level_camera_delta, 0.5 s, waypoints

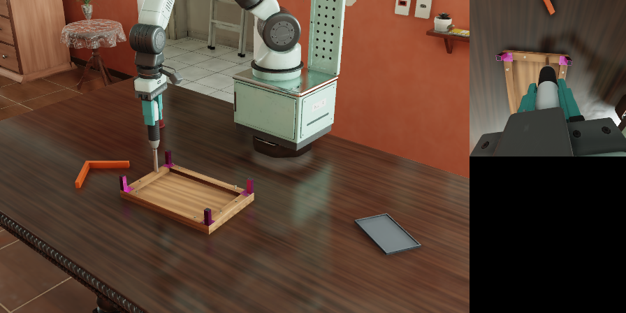R -229 619 1447, -1 100 1, 35 -1 94, 32. Camera 815, 0 46 89, 100 0 0

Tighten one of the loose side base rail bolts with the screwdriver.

R500492500500496500468
